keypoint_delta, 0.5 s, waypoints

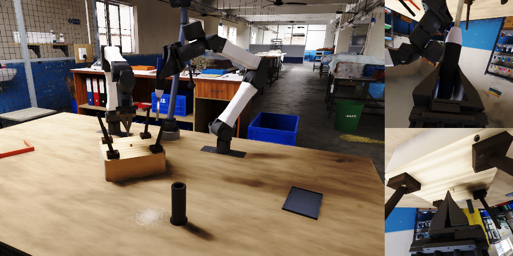R -248 342 993, 15 88 -46, 96 -2 27, 0. L -115 117 993, -84 34 -41, 44 -1 -90, 33. Camera 1220, 0 30 95, 100 -2 0

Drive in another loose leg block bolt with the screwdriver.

R478494501530494495527494503 L470511510483514541504514529
